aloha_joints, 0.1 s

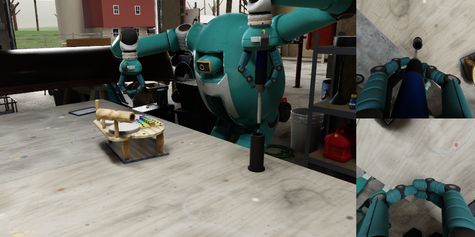R joints 84 55 -48 114 -96 104 -61, 451 -140 132, 0 0 -100, 70 -71 0, 0, tips 0 -5 128, 12 3 129, -12 4 130. L joints 93 109 -63 103 -72 96 -27, 409 471 243, -5 1 -100, 69 -72 -4, 17, tips 0 18 145, 12 -18 146, -12 -14 147. Torso joints 416. Base. Camera 1105 1008 383, -59 -76 -26, -79 62 -3
[1.618, 1.900, -1.092, 1.793, -1.250, 1.680, -0.467, 0.13, 0.000, 0.018, 0.145, 0.012, -0.018, 0.146, -0.012, -0.014, 0.147, 1.475, 0.957, -0.844, 1.984, -1.680, 1.821, -1.067, 0.00, 0.000, -0.005, 0.128, 0.012, 0.003, 0.129, -0.012, 0.004, 0.130, 0.416, 0.000, 0.000, 0.000]

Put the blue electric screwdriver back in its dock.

[1.614, 1.891, -1.094, 1.780, -1.254, 1.677, -0.472, 0.02, 0.000, -0.008, 0.131, 0.012, 0.010, 0.132, -0.012, 0.000, 0.142, 1.474, 0.957, -0.845, 1.985, -1.681, 1.821, -1.067, 0.00, 0.000, -0.005, 0.128, 0.012, 0.003, 0.129, -0.012, 0.003, 0.129, 0.416, 0.000, 0.000, 0.000]
